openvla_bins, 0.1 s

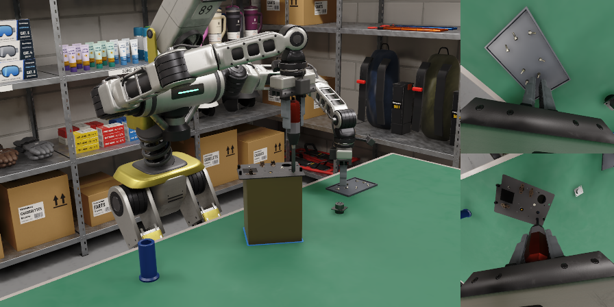R 158 -78 1378, 4 96 29, 80 -20 56, 33. L 368 90 1791, 3 95 30, -18 30 -94, 9. Base. Camera 1420, -4 -95 -30

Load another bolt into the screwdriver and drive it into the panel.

128 128 128 128 128 128 53 128 128 128 128 128 128 22 128 128 128
